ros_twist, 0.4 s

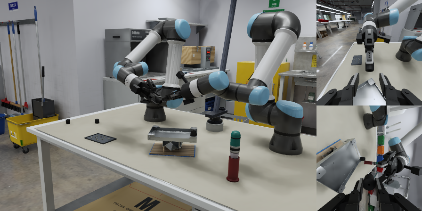R 430 -95 244, 0 93 -38, 1 38 93, 26. L 431 -9 254, 0 -93 -38, -100 0 0, 46. Camera 1437 778 503, -74 -63 -22, -65 76 0

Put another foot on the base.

right_twist: {linear: {x: 0.000, y: 0.000, z: 0.000}, angular: {x: 0.00, y: 0.00, z: 0.00}}
right_gripper: {position: 0.000}
left_twist: {linear: {x: -0.001, y: -0.005, z: -0.005}, angular: {x: 0.00, y: 0.00, z: 0.00}}
left_gripper: {position: 0.046}
